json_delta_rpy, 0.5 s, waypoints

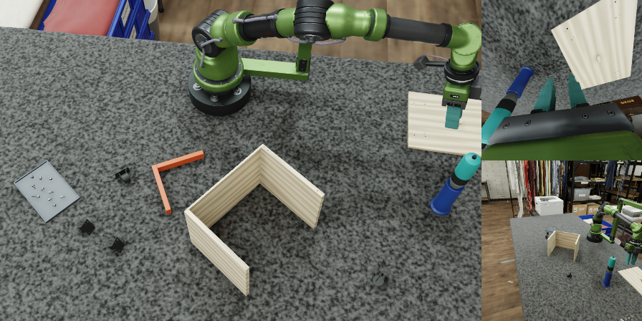R 124 571 141, 16 19 -97, -95 31 -9, 28. Camera 894 192 1108, -52 -8 -85, -13 99 -1

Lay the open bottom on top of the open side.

{"arm": {"position": {"x": -85.1, "y": 52.3, "z": -68.4}, "rotation": {"roll": 7.8, "pitch": 2.7, "yaw": 16.4}}}
